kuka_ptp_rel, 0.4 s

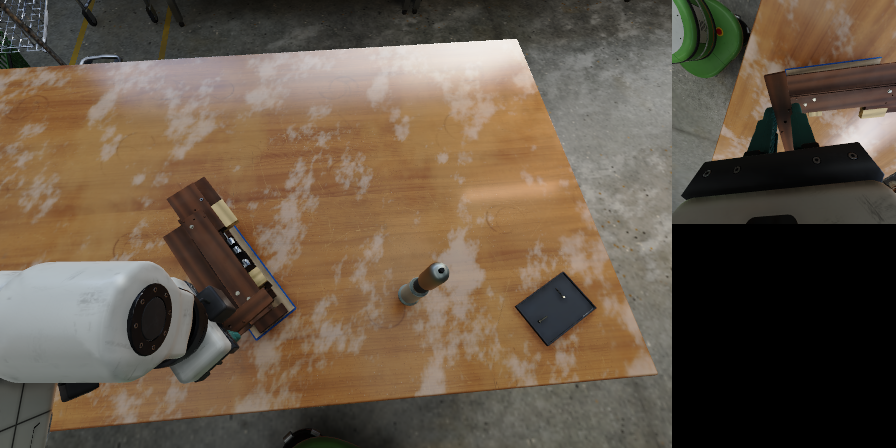R joints -130 64 89 112 -67 -100 47, 463 365 270, 1 -1 -100, 46 89 0, 23. Torso joints 570. Base. Head 20 68. Camera 495 215 706, 35 13 -93, 34 -94 0

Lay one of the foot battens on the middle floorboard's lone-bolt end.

PTP_REL {A1 6.80, A2 -1.52, A3 -3.31, A4 -9.12, A5 2.54, A6 0.86, A7 -31.36}
GRIP(0.2)
